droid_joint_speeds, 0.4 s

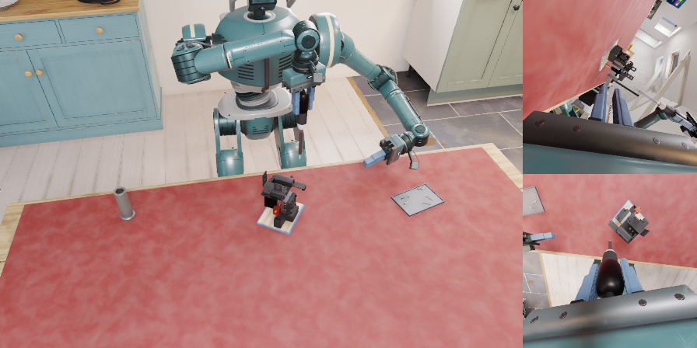R joints 110 4 -81 87 -71 101 -113, 378 62 368, 1 1 -100, 34 -94 -1, 34. L joints -18 50 9 93 129 -78 10, 350 309 97, 24 -94 -24, 33 -15 93, 11. Torso joints 384. Base. Camera 1342 -214 1029, -73 12 -68, 17 99 -1

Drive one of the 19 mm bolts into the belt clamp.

[0.16, 0.36, -0.10, 0.13, 0.19, 0.04, -0.21, 1.00, 0.38, 0.15, -0.02, -0.24, -0.41, -0.39, -1.12, 0.90, -0.003, 0.000, 0.000, 0.000]
